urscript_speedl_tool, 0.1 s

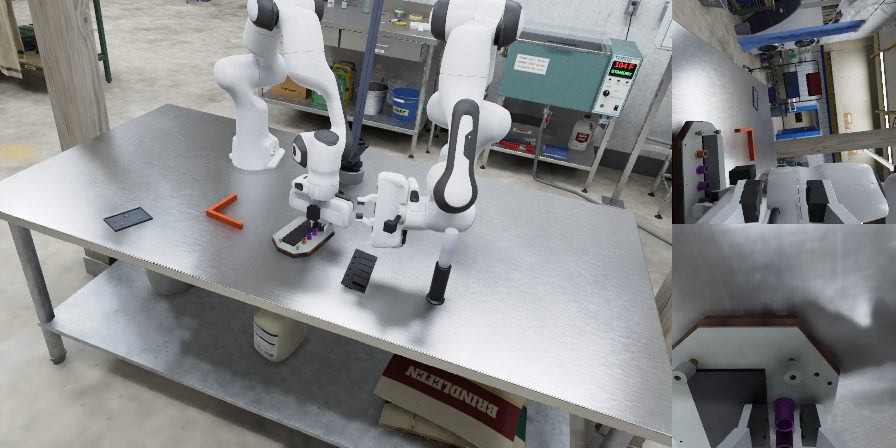R 20 812 1249, 0 100 -1, 85 -1 -52, 22. L 121 663 1111, -100 0 2, 0 -99 14, 30. Camera 842, 5 54 84, 100 -8 0

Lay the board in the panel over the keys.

speedl(in_tool([0.000, 0.000, 0.000, 0.00, 0.00, 0.00]), a=5) # right
rq_move(186) # right
speedl(in_tool([0.014, -0.056, -0.018, 0.51, -0.06, 0.03]), a=5) # left
rq_move(31) # left
